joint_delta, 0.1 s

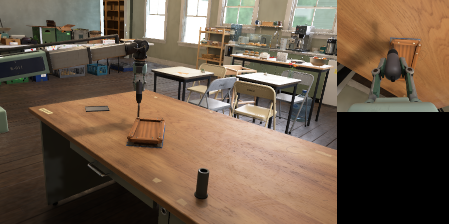R joints 9 98 163 163 0 -98 123, 817 -126 218, 0 0 -100, 74 -67 0, 34. Torso joints 610. Base. Camera -147 -1303 578, 68 66 -31, 71 -70 6

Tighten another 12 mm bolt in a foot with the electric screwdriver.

R501497500500503503499490
